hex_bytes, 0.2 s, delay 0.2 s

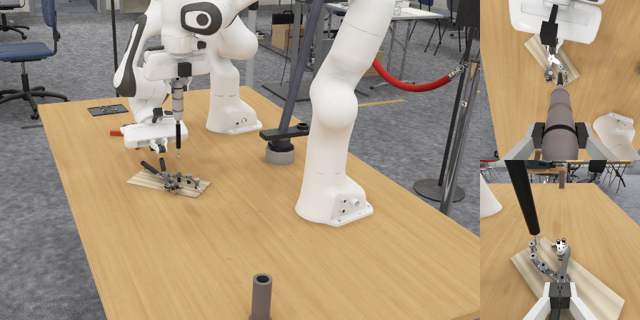R -219 666 1564, 39 38 -84, -91 1 -42, 2. L -161 455 1516, 0 100 0, 83 0 56, 32. Camera 1522, 1 41 91, 100 -4 0

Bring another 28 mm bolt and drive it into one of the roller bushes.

73284E84F7F4726810ECC8128078DE800800800FFF
